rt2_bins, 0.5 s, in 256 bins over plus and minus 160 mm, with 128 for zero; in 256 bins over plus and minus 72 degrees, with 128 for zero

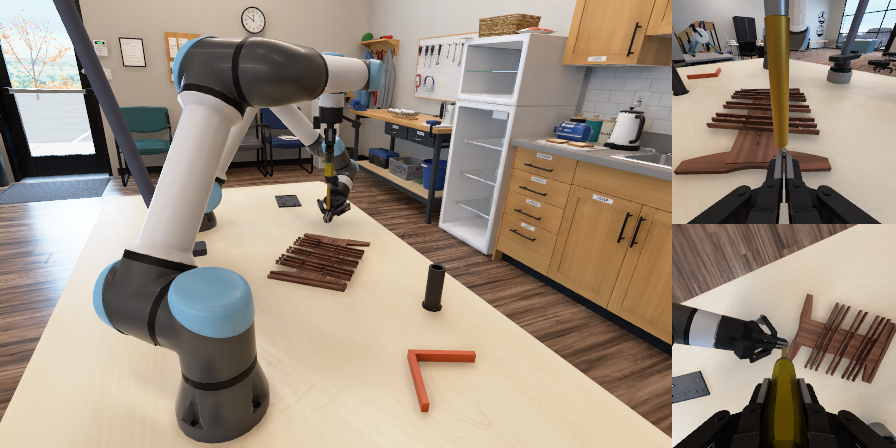R 482 187 279, 0 0 -100, -37 -93 0, 29. L 487 199 65, -58 -71 -40, -77 64 -1, 2. Camera 39 -926 521, 36 85 -37, 92 -38 3

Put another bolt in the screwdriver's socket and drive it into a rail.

0 129 129 128 128 128 128 199 131 137 128 128 128 128 255
